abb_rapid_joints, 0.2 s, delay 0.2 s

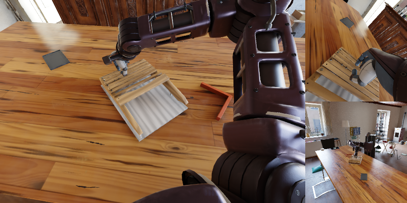R joints 114 40 -114 111 70 -57 69, 530 -84 92, -1 3 -100, 98 20 -1, 5, tips 15 27 90, 15 52 92, 6 37 62, -8 34 55, -17 33 50. Torso joints 482. Base. Head -24 53. Camera 119 -32 435, 55 -24 -80, -41 -91 0
MoveAbsJ [113.9,39.8,-114.0,110.6,70.4,-56.5,68.5], vmax, fine, tool0;
g_MoveTo 5.0;
Set_thumb [14.7,26.8,90.5];
Set_index [15.2,52.2,91.9];
Set_middle [5.6,36.6,62.3];
Set_ring [-8.2,33.6,55.2];
Set_little [-17.4,32.6,49.8];
Set_torso [482.2];
Set_base [0.0,0.0,0.0];
Set_head [-24.0,53.1];

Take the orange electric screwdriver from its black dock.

MoveAbsJ [117.1,39.9,-111.8,109.4,75.9,-59.0,64.8], vmax, fine, tool0;
g_MoveTo 4.4;
Set_thumb [14.8,26.8,90.5];
Set_index [15.2,52.1,91.9];
Set_middle [5.6,36.6,62.1];
Set_little [-17.7,32.6,49.7];
Set_base [0.1,0.2,0.0];
